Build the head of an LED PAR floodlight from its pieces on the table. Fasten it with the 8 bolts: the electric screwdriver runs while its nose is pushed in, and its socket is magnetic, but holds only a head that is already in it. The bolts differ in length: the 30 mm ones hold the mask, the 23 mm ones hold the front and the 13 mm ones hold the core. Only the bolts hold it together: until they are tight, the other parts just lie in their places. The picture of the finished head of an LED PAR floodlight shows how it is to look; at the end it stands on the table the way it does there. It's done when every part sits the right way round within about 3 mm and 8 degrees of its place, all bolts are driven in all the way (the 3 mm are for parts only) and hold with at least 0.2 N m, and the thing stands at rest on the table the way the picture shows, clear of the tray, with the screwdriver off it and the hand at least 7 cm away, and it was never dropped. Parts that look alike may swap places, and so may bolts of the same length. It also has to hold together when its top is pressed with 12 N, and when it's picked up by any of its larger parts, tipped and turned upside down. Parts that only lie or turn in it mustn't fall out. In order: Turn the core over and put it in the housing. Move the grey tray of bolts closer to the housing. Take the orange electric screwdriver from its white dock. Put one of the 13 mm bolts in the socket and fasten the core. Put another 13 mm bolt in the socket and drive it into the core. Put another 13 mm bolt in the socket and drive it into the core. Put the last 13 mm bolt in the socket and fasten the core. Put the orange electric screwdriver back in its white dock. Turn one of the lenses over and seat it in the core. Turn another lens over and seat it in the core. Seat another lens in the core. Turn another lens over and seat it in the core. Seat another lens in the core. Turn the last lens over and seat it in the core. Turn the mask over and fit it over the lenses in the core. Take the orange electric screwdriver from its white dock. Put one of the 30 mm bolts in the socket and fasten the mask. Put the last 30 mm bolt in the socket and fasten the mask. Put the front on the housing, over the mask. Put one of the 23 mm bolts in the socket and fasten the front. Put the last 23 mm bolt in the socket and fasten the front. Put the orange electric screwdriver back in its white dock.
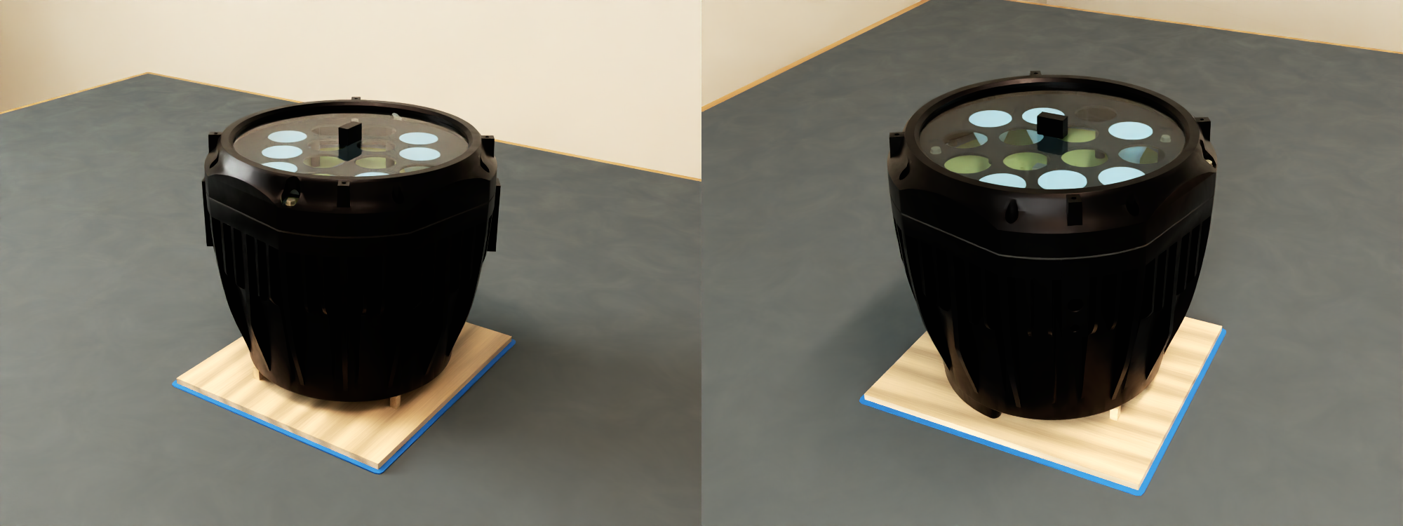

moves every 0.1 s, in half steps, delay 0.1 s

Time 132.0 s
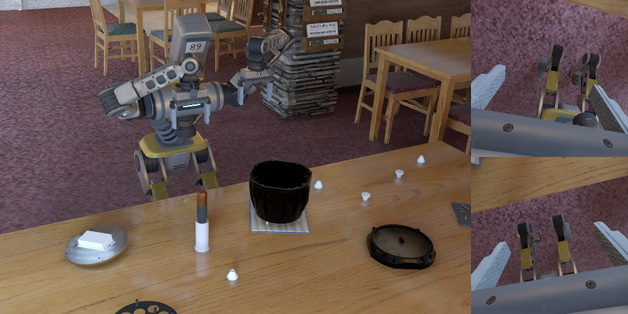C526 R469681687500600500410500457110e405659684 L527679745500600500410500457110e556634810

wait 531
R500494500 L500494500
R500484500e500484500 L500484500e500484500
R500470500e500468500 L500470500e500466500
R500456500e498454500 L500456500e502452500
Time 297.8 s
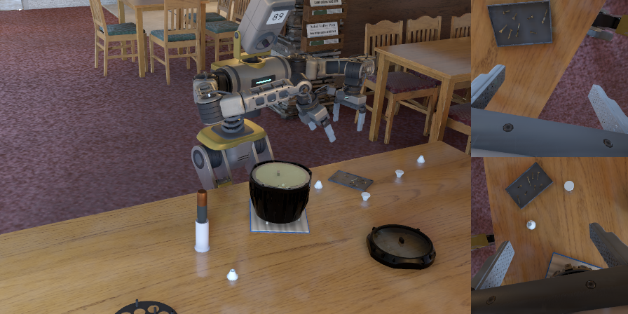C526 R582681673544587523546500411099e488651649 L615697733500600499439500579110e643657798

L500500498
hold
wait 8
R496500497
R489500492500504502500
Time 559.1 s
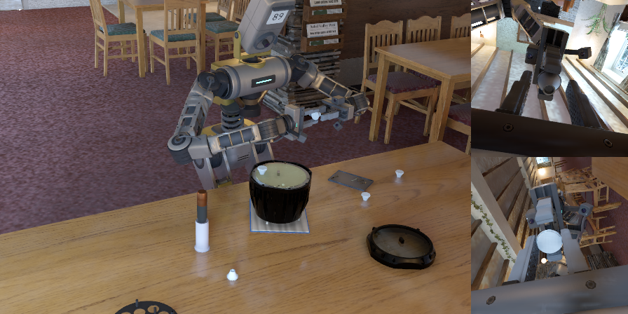C526 R577669686579500561500600500030e464689657 L577669686421500439561500421046e635693785

R495502495498500502500 L533500529
R489504492497500506500 L535500529
R486510487492502513500 L530500524
R481516484486502520500 L521500516
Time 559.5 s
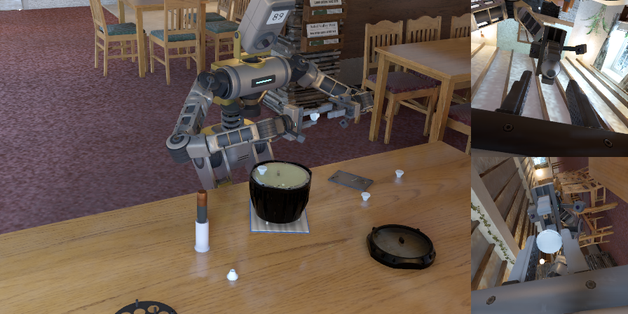C526 R575670685580505560496600497030e462686656 L585669693421500439561500421046e635692794

R477522479480502531500 L510500510
R474528475474502540500
R473534472469502545500
R471538470466502549500 L500500500
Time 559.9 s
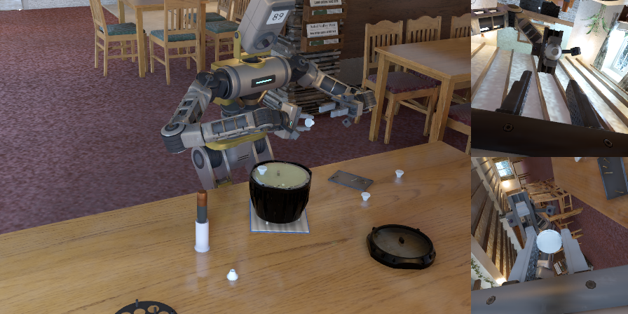C526 R571675680576532556473595482030e459677654 L586669694421500439561500421046e635692795

R471536470464504550500e517440485
R473534471464504550500
R471534470466504553500
R467536469466504553500
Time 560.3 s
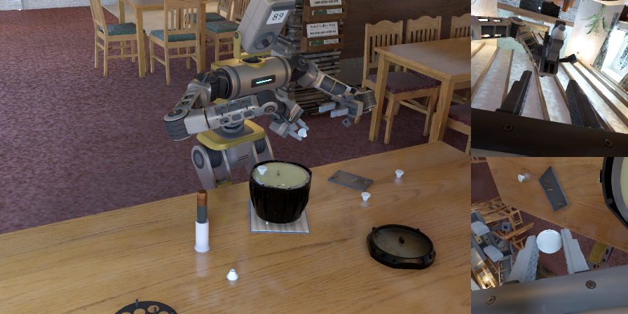C526 R563683673554575539437567460030e465663650 L586669694421500439561500421046e635692795

R465532469464504550500
R463528469464502550500
R467528469466502549500e548462495
R472530474471504543500
